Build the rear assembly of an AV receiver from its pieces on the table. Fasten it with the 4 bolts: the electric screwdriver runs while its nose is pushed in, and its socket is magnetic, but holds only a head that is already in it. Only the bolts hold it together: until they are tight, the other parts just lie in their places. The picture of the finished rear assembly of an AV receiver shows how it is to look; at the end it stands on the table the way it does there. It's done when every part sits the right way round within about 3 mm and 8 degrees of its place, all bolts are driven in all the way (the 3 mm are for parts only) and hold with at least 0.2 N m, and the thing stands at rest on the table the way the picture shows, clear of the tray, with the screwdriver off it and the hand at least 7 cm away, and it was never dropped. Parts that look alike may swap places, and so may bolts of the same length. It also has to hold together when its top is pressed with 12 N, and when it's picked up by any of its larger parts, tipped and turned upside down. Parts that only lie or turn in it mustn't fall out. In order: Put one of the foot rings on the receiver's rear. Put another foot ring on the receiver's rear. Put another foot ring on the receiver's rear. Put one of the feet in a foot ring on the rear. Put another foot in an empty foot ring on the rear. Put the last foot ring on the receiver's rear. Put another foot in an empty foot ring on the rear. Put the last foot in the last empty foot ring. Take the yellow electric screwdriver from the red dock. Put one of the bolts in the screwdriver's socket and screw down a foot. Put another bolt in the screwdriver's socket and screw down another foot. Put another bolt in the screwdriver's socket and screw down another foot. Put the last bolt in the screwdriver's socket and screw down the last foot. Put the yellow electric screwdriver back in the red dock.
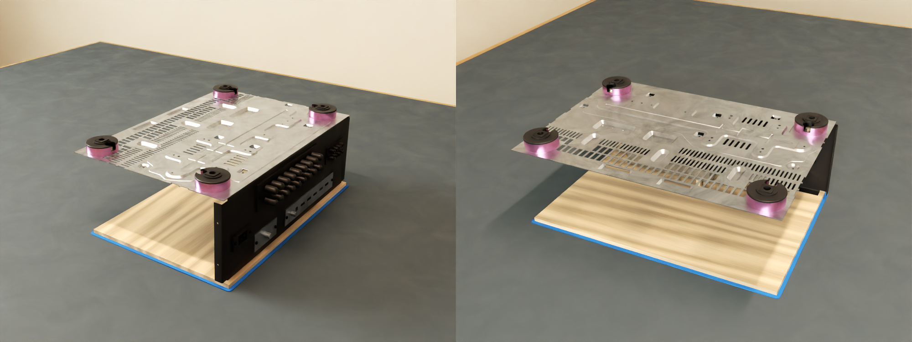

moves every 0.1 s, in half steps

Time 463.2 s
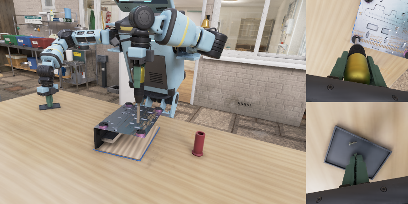C519 R347615531500600500539500592002e357517594 L489543417500600499524501597036e557506449

R509468495497486494500 L494492505500502500500
R517468489496480490500 L494492505e497488500
R525470480493474490500 L494490505
R532470473492468488500 L493490507500502500500e496482501
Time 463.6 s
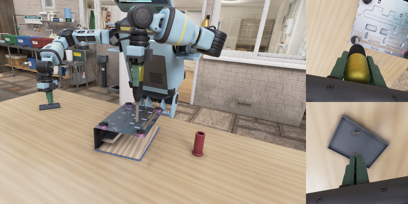C519 R350608528506600497525501597002e357515596 L488542418500600499525501597036e556505449

R538470470491466487500 L490488507
R539472469489466488500 L490488507
R539476469489466488500 L491488508500502500500
R541476468486466488500 L490484510
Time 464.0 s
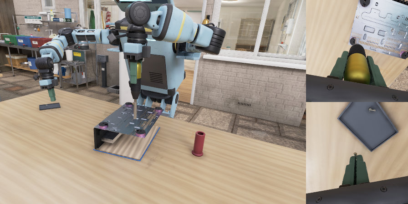C519 R358602521516598492500508600002e357514595 L486540419500600499526501597036e555502449

R544476468486468488500 L490482510500502500500
R544478468485468490500 L487482509500504500500
R542478466485468490500e499494482 L487482509
R542480466485468490500 L488482511500502500500e491480503
